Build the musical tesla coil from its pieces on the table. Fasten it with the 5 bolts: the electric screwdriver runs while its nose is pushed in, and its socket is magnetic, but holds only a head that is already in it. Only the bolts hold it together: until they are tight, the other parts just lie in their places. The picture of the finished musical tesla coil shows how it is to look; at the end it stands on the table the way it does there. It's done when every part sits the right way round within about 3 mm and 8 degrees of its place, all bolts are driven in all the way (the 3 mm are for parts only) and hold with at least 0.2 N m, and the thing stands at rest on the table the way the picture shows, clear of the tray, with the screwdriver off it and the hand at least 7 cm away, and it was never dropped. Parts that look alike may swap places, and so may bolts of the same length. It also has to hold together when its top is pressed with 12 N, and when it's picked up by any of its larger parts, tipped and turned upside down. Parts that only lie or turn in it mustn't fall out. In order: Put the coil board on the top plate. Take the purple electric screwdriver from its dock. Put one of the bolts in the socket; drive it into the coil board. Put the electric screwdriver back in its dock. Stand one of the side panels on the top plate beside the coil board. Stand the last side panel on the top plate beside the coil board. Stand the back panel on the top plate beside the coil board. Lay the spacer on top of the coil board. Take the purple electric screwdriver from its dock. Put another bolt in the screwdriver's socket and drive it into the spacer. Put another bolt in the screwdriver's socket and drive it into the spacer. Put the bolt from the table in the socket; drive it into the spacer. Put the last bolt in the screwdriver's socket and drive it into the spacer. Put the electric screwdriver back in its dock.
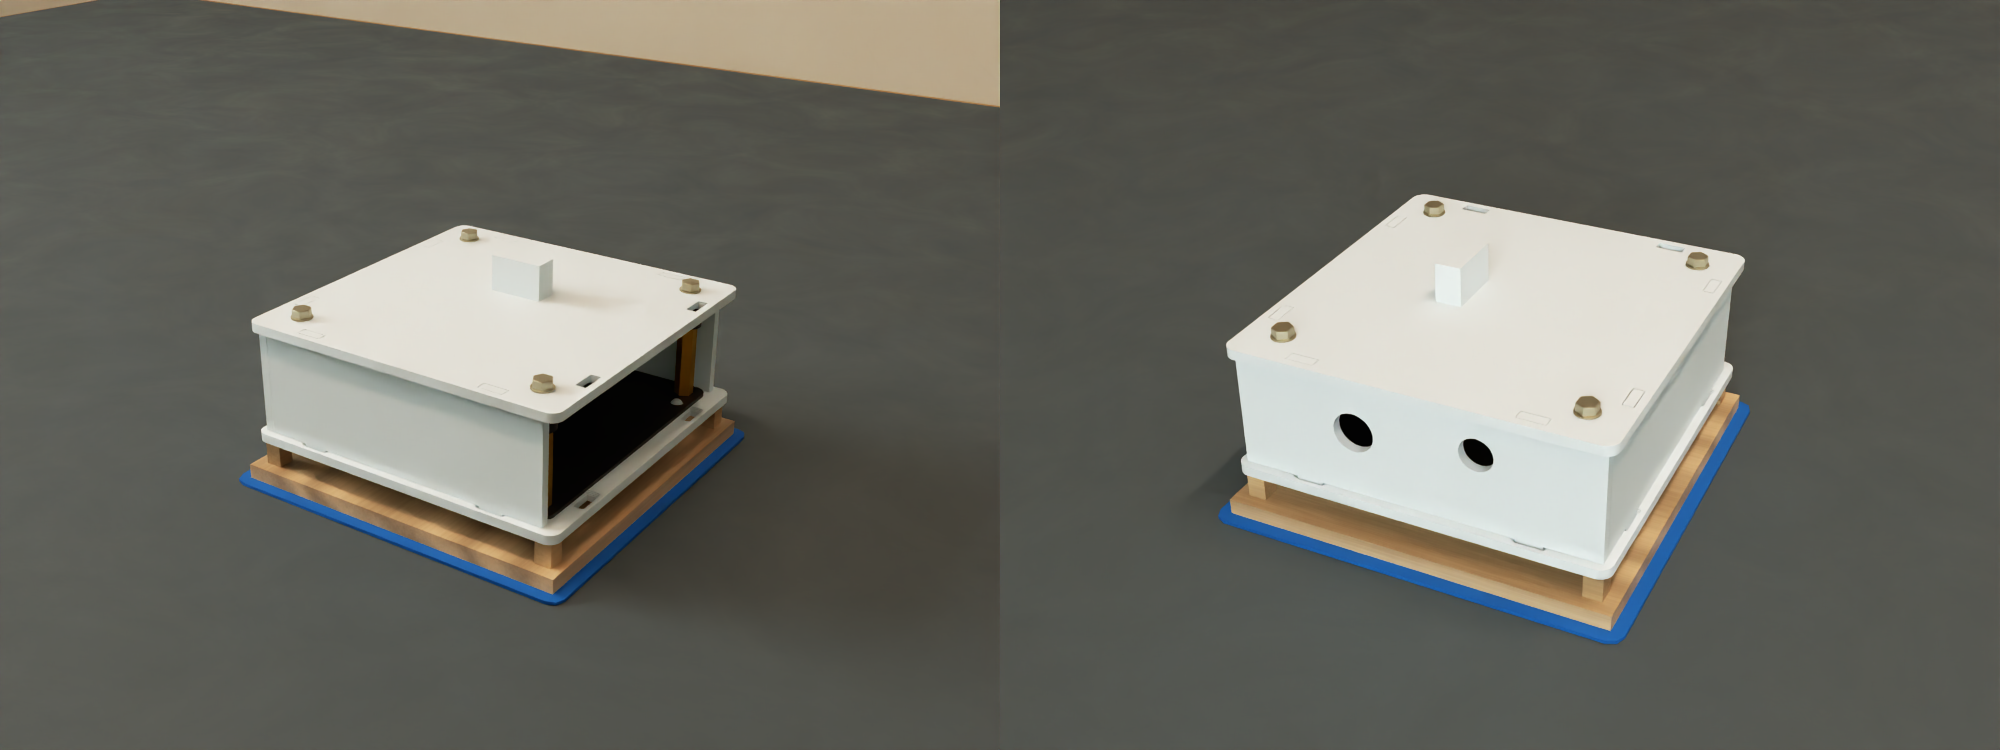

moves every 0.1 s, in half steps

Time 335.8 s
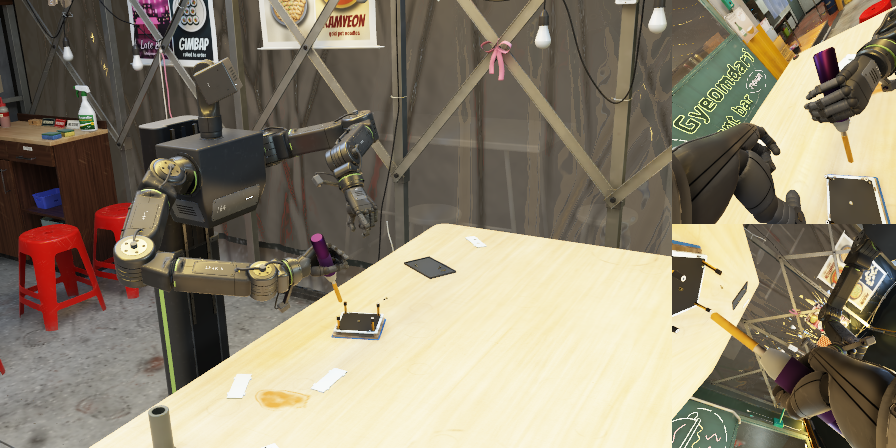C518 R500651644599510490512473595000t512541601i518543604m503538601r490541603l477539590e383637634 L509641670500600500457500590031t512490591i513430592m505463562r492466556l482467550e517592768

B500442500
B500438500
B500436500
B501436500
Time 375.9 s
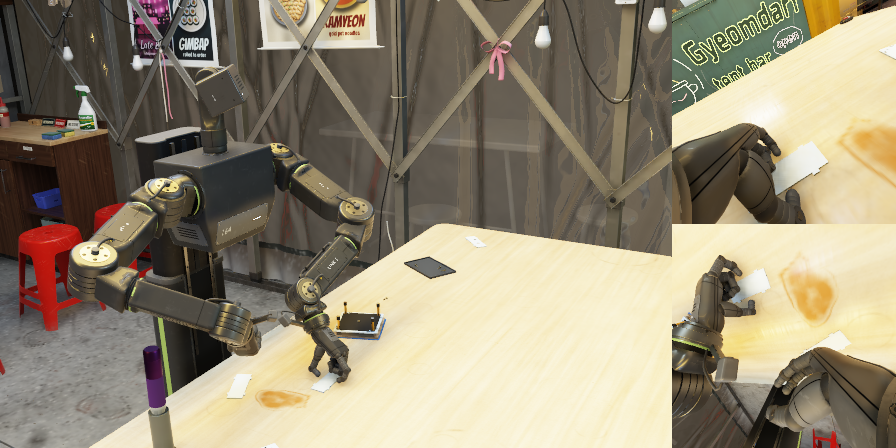C518 R450672613504500600500600500022t513522605i520556606m505557606r492534555l482533550e377622583 L489705609485597478415499553029t513489591i513432592m505463562r492466556l482467550e510639695

L503508503
L500508503
L500508503
L500498503
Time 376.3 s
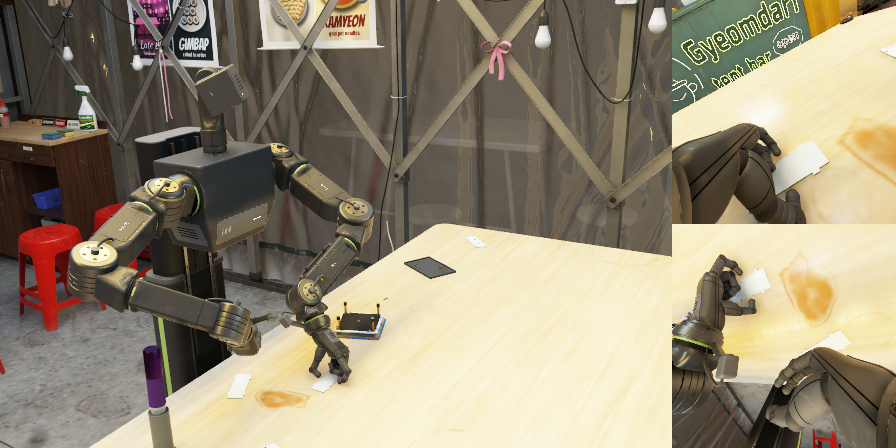C518 R450672613504500600500600500022t513522605i520556606m505557606r492534555l482533550e377622583 L490706609485596478415499553029t513489591i513432591m505463562r492466556l482467550e510639696

Li499499500
hold
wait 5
L498500504
L498502504
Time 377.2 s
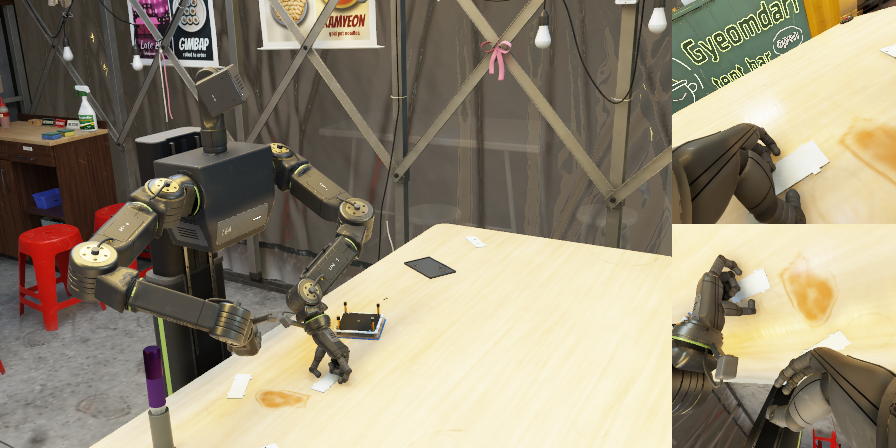C518 R450672613504500600500600500022t513522605i520556606m505557606r492534555l482533550e377622583 L490705609485596478415499553030t513489591i513431591m505463562r492466556l482467550e510639696

Lt501495500i501504500
L500504503t500497500i500502500
Lt500497499i500503499m500500498r500500498l500500498
L500502500t500497499m500500497
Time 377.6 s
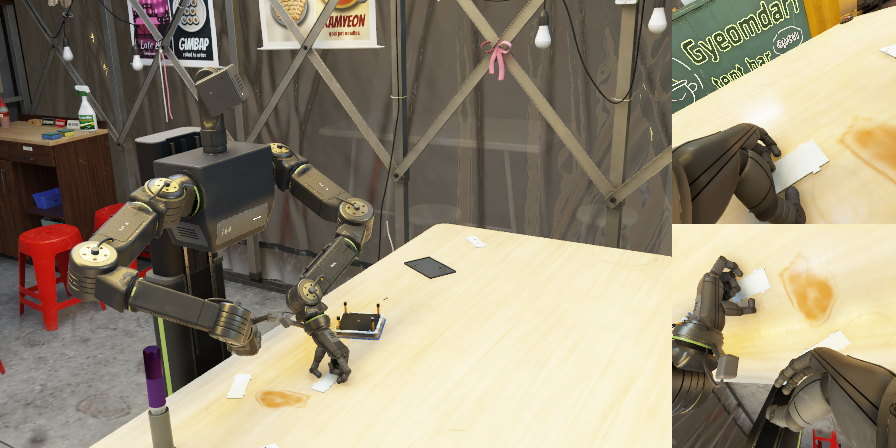C518 R450672613504500600500600500022t513522605i520556606m505557606r492534555l482533550e377622583 L490706609485596478415499553026t513487590i513434591m505463561r492466555l482467549e510639696

Lr500500497
L499500501i500501500m500500498l500500498
Lm500500498r500500498
Li500501501
L500500503l500499499
Lt500499500i500502500
Li500502500
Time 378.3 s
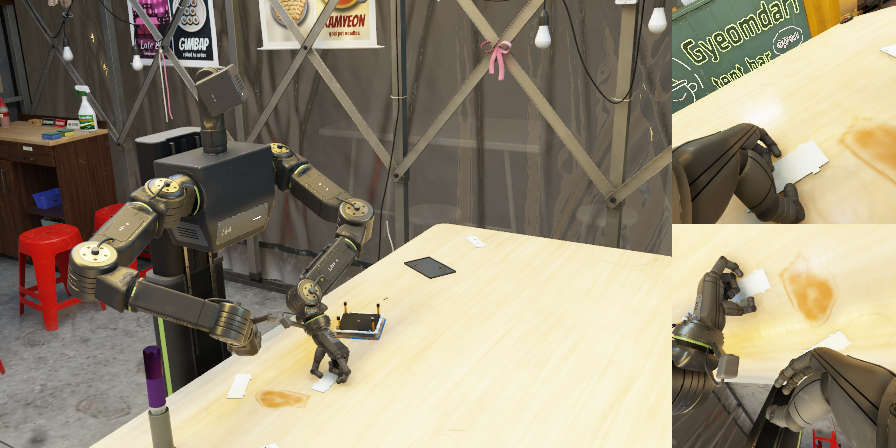C518 R450672613504500600500600500022t513522605i520556606m505557606r492534555l482533550e377622583 L490706609485596478415499553022t513484590i513436591m505463558r492466552l482466546e509639696

Lt500499500
Lt500499500
hold
Lt500498500i500502500
L499502501
hold
hold
L500500503
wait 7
L497500503500504500500
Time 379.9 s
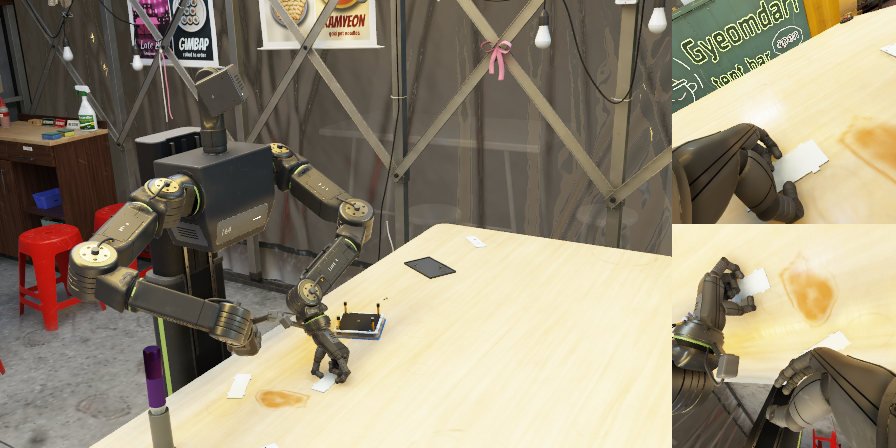C518 R450672613504500600500600500022t513522605i520556606m505557606r492534555l482533550e377622583 L490706609485596478415499553019t513482590i514438590m505463558r492466552l482466546e509640696

L496500504500510500500
L491500508500520500500
L487500512500532500500
L481500515500542500500
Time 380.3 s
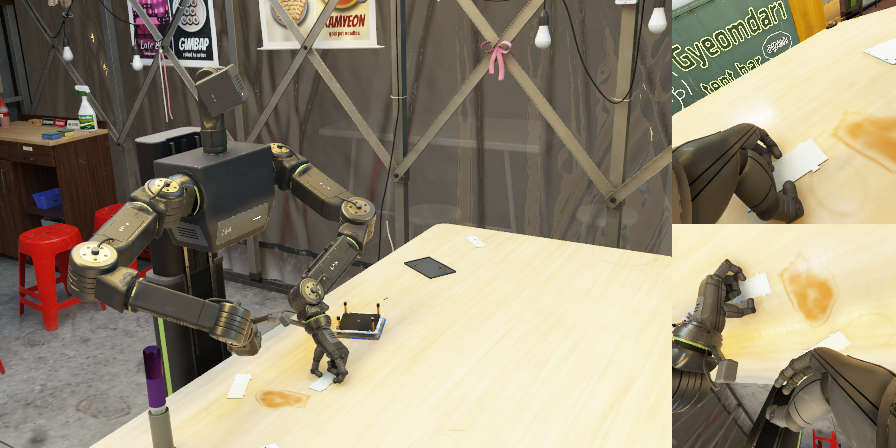C518 R450672613504500600500600500022t513522605i520556606m505557606r492534555l482533550e377622583 L488706610483597480422499563018t513481590i514438590m505463558r492466552l482466546e511639697

L480500516500548500500i500501501
L480498516500552500500
L478498515500552500500
L477500516500552500500t500499500i500502500
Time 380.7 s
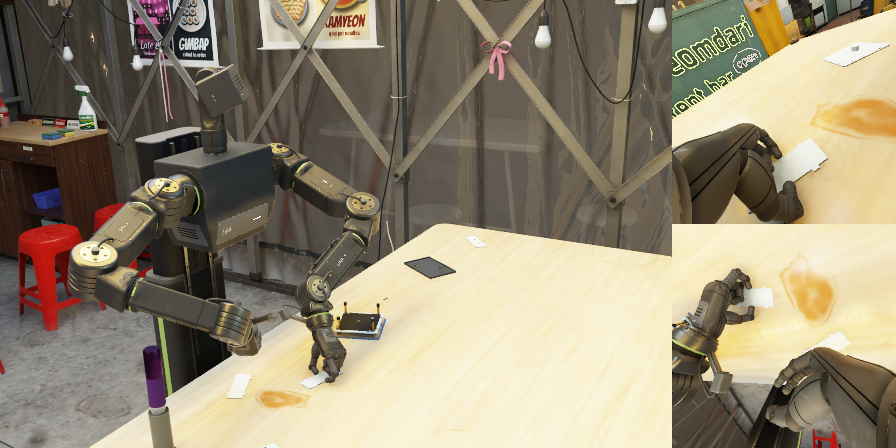C518 R450672613504500600500600500022t513522605i520556606m505557606r492534555l482533550e377622583 L485706613478597486442499582018t513482590i514438591m505463558r492466552l482466546e514637700

L477500516499552501500
L477500516499552501500t500498500
L480498516499552501500
L480498516500554500500
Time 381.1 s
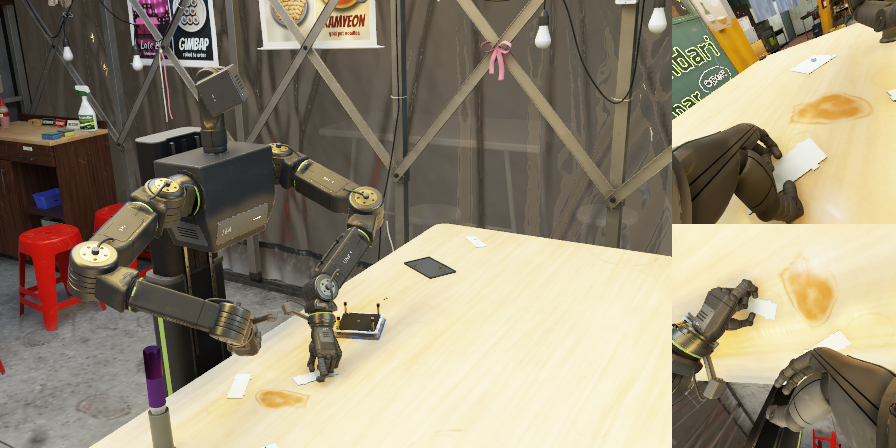C518 R450672613504500600500600500022t513522605i520556606m505557606r492534555l482533550e377622583 L481706615475597492467499595018t514481590i514438591m505463558r492466552l482466546e517633702

L478498518500554500500
L478500518500552500500
L480498516500548500500
L484498512501540501500
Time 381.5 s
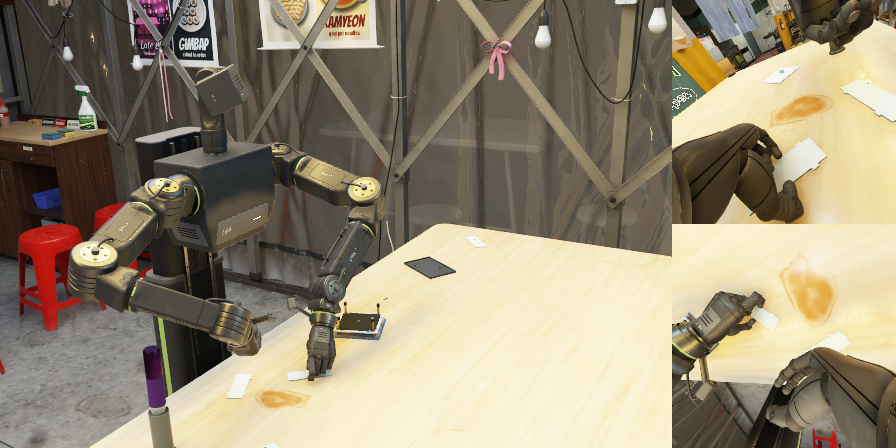C518 R450672613504500600500600500022t513522605i520556606m505557606r492534555l482533550e377622583 L478706618474597500495499600018t513481590i514438591m505463558r492466552l482466546e518626699

L488498511500530500500
L493500507500518500500
hold
hold
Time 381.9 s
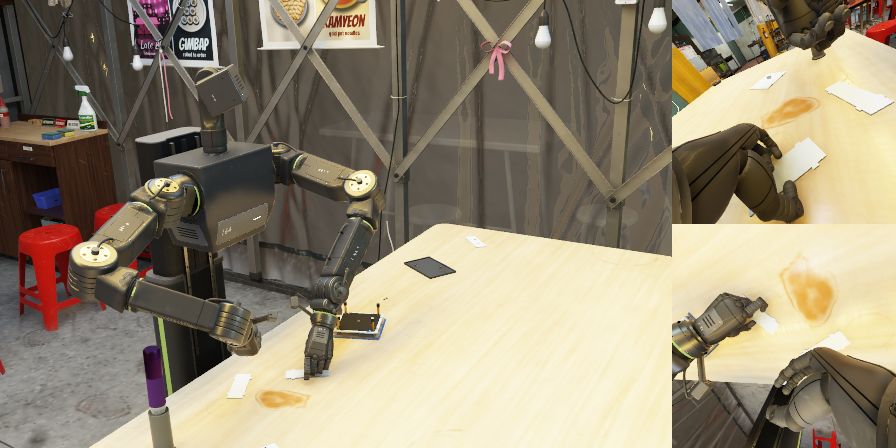C518 R450672613504500600500600500022t513522605i520556606m505557606r492534555l482533550e377622583 L477706618474597503505499600018t514481590i514438591m505463558r492466552l482466546e516621696

L498500504
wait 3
R501498501 L498498504
R504500502 L498492504e501500501
R513502499 L498484504
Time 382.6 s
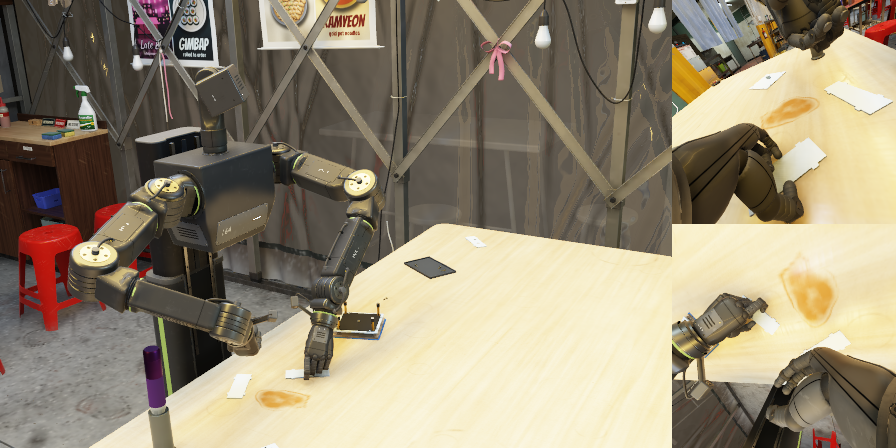C518 R450672613504500600500600500022t513522605i520556606m505557606r492534555l482533550e378622583 L477706618475597503506499600018t513481590i514438591m505463558r492466552l482466546e516620696

R524506494e530502494 L500474503e508498512
R537510490 L500462503
R547512486e556502489 L500452503499498501500e516498523
R551514485 L498444504499496501500
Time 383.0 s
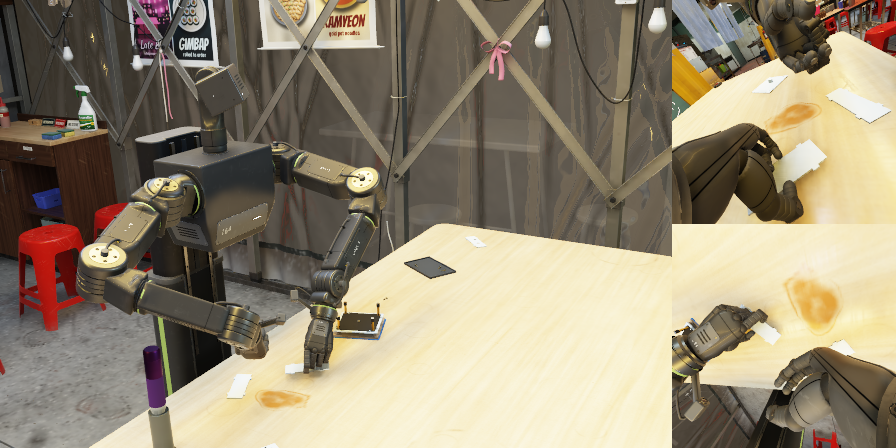C518 R455674611504500600500600500022t513522605i520556606m505557606r492534555l482533550e383623582 L477701618474597503505499600018t513481590i514438591m505463558r492466552l482466546e518619698

R554514482e567498492 L500438503500494500500
R554514482 L497434503500494500500
R554516482e571494497 L497434503500494500500
R551518485 L498436504500494500500
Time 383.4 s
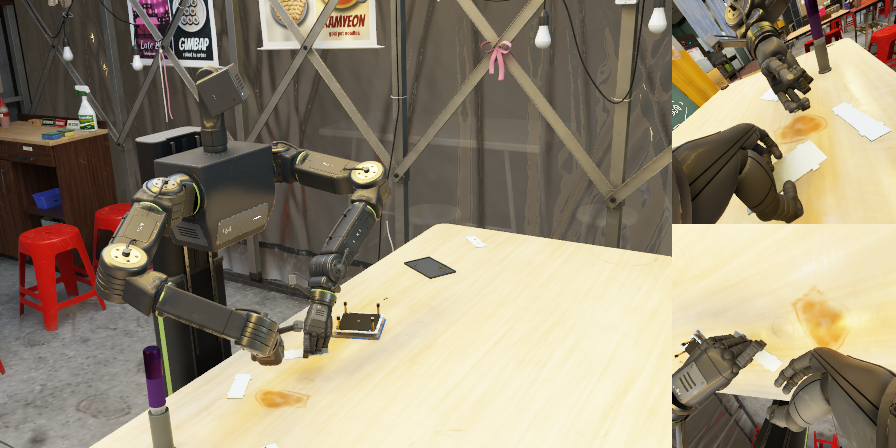C518 R463676608504500600500600500022t513522605i520556606m505557606r492534555l482533550e393623581 L477692618474597502503499600018t513481590i514438591m505463558r492466552l482466546e520615701

R550518486e568494499 L501440504
R541516489 L501448504500496500500
R531510490e548494502 L498460504
R519504494 L497472503500498500500
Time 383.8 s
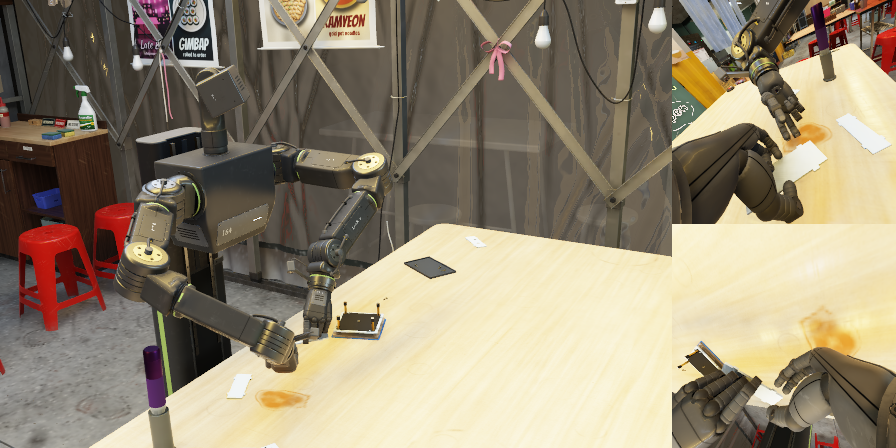C518 R470679605504500600500600500022t513522605i520556606m505557606r492534555l482533550e402623581 L477683619474597501500499600018t513481590i514438591m505463558r492466552l482466546e522610702

hold
R504500502
hold
hold
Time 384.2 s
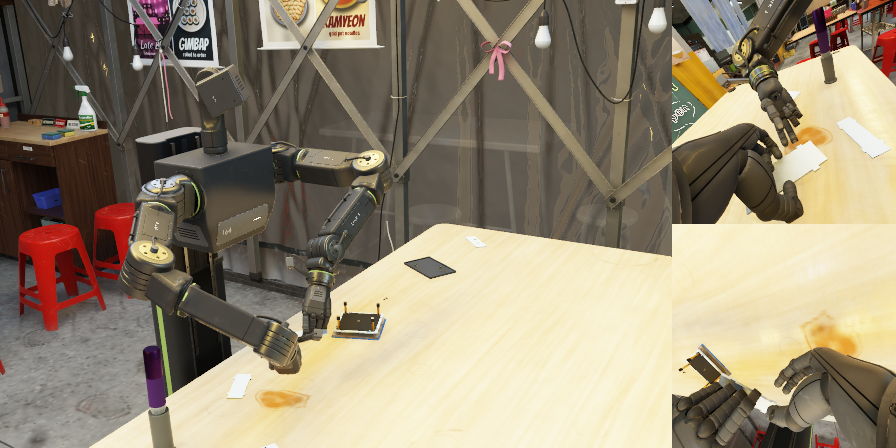C518 R472679604504500600500600500022t513522605i520556606m505557606r492534555l482533550e404622581 L477681618474597501499499600018t513481590i514438591m505463558r492466552l482466546e522609703

hold
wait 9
R497498503 L498498504500502500500
R496498504500504497500e500492500 L498498504500506500500
R494500505500506497500 L498498504500510500500
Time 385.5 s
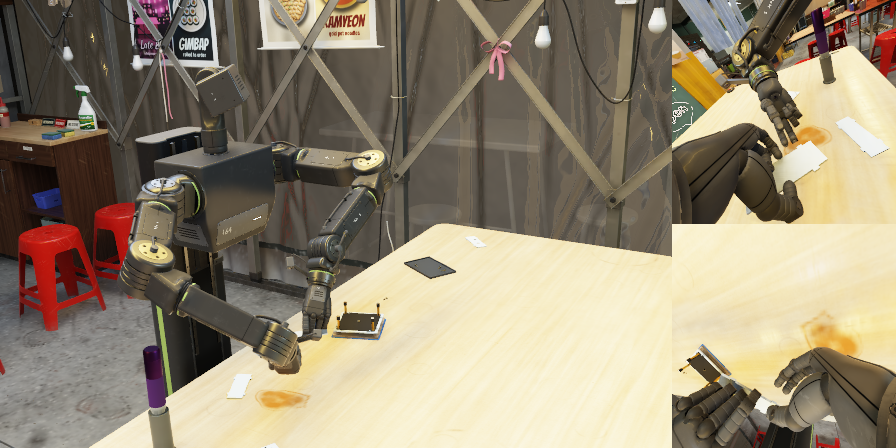C518 R472679605505500600500600500022t513522605i520556606m505557606r492534555l482533550e404622581 L477681619474597501500499600018t513481590i514438591m505463558r492466552l482466546e522609702

R494500505500510494500 L500498503500516500500
R491502505500514494500 L500500503500520500500
R491502505500516492500 L500500503500522500500
R491502505500516492500 L500500503499522501500
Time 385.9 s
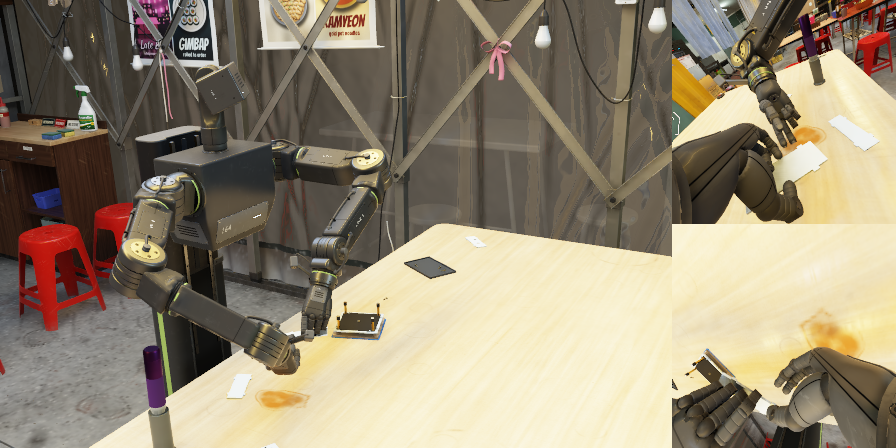C518 R471680605512499599504600500022t513522605i520556606m505557606r492534555l482533550e400621581 L477681619475597505511498599018t513481590i514438591m505463558r492466552l482466546e521608702

R491504508502516490500 L499498501499522501500
R493504507500516492500 L500498503499522501500
R493502507500514492500 L501498501500520500500i500502500
R494502505500512494500 L500498503500516500500
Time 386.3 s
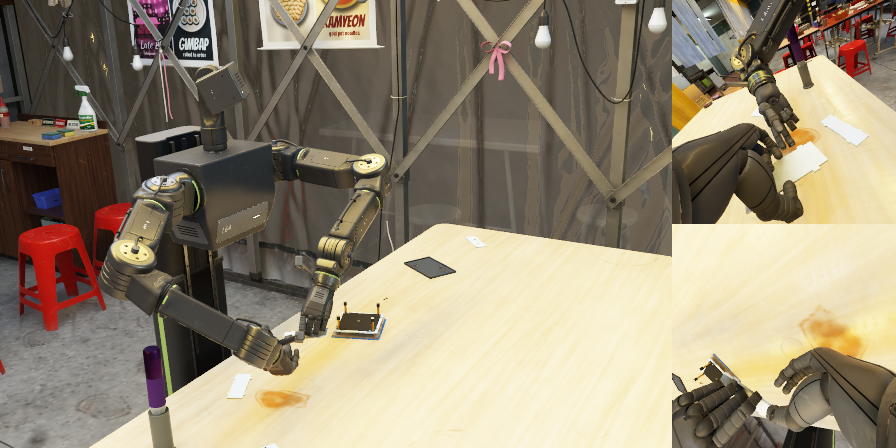C518 R470681606520498598509600500022t513522605i520556606m505557606r492534555l482533550e395621581 L477681619475597507523499597018t513481590i514439591m505463558r492466552l482466546e522611702

R496500504500508494500 L500498503500512500500
R496500504
hold
L500500503
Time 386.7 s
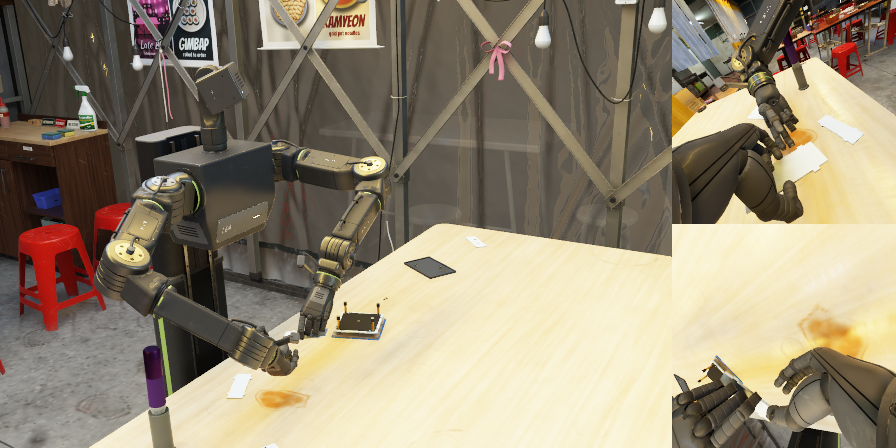C518 R470681606523498597511599500022t513522605i520556606m505557606r492534555l482533550e393621581 L477681619475597508527498596018t513481590i514439591m505463558r492466552l482466546e522613703

hold
R500498503
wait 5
R500498506
R501498510
R504498519
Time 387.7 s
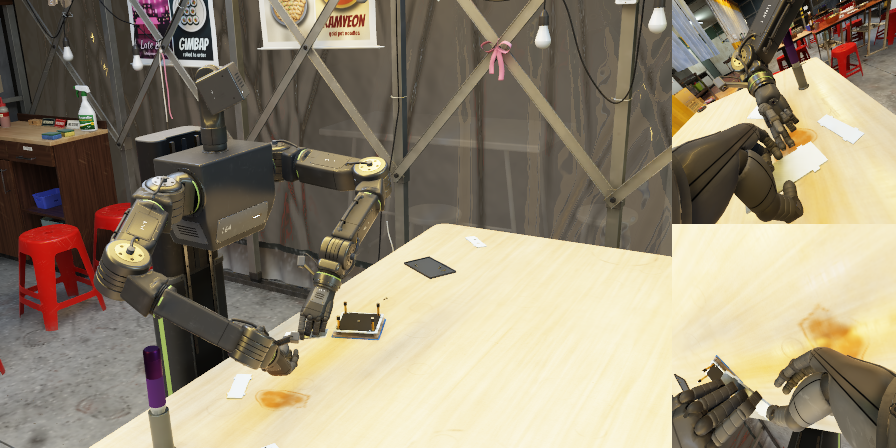C518 R470681606523497597511599500022t513522605i520556606m505557606r492534555l482533550e393621581 L477681619475597508527498596018t513481590i514439591m505463558r492466552l482466546e522613703

R505498528501500501500
R507498537
R509498538
R507498540 Lt500498500
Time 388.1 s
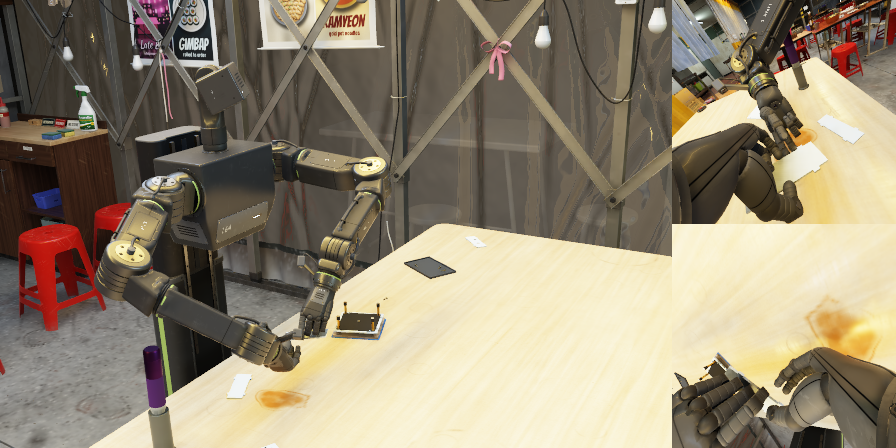C518 R471681611523497597510599501022t513522605i520556606m505557606r492534555l482533550e393622581 L477681619475597508527498596018t513481590i514439591m505463558r492466552l482466546e522613703

R507498537
R506498533
R505498526 Li500502499
R504498519
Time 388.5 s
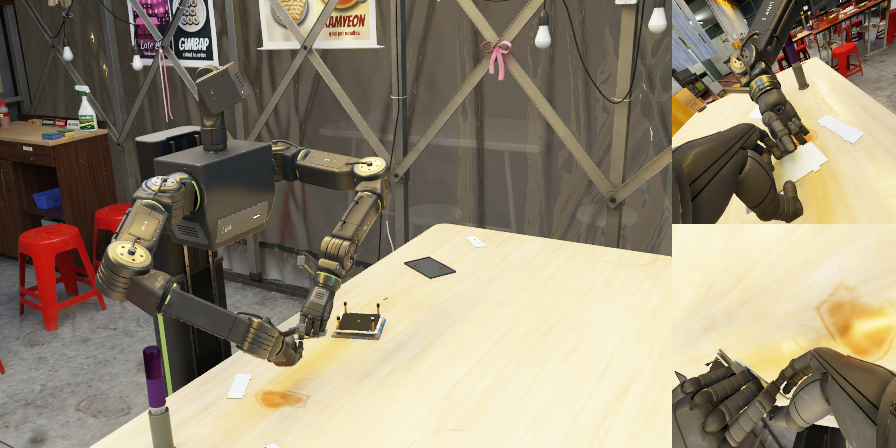C518 R472681616523497597510599501022t513522605i520556606m505557606r492534555l482533550e393622581 L477681619475597508527498596018t513481591i514439591m505463558r492466552l482466546e522613703

hold
hold
hold
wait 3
Rt500506500i500494500m500495500
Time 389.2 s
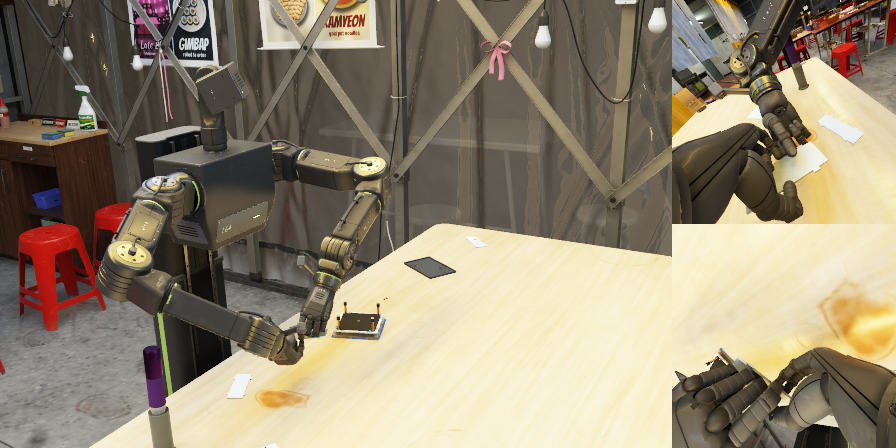C518 R473681617523497597510599501022t513522605i520556606m505557606r492534555l482533550e393622581 L477681619475597508527498596018t513481591i514439591m505463558r492466552l482466546e522613703

Rm500494500
Rt500506500i500494500
Rt500506500i500493500m500494500
Rt500505500i500494500m500494500
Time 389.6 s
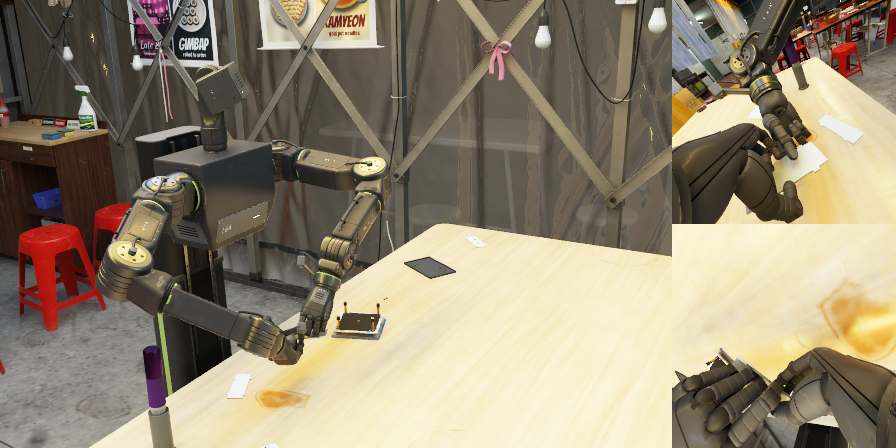C518 R473681617523497597510599501009t513528605i520549606m505550606r492534555l482533550e393622581 L477681619475597508527498596018t513481591i514439591m505463558r492466552l482466546e522613703

Rt500505500i499493500m500494500
Rt500506499i499495499m500494499
Rt500504499i499497499m500499499
Rt500506498i499495498m500498498r500500499l501500499
